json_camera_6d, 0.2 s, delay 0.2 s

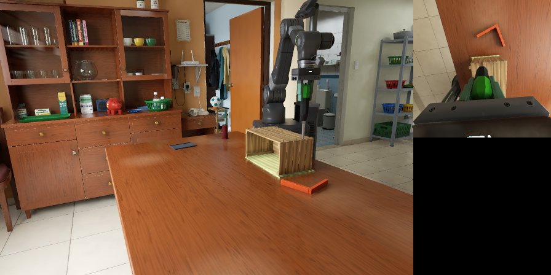R 408 -164 1126, 3 97 23, -94 11 -32, 33. Base. Camera 1210, -3 -97 -23
{"arm": {"position": [0.408, -0.164, 1.126], "rotation": [0.335, 0.208, -0.919, -0.941, 0.108, -0.319], "gripper": 0.033}, "base": [0.000, 0.000, 0.000]}

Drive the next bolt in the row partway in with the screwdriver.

{"arm": {"position": [0.409, -0.162, 1.127], "rotation": [0.335, 0.210, -0.918, -0.941, 0.113, -0.318], "gripper": 0.000}, "base": [0.000, 0.000, 0.000]}
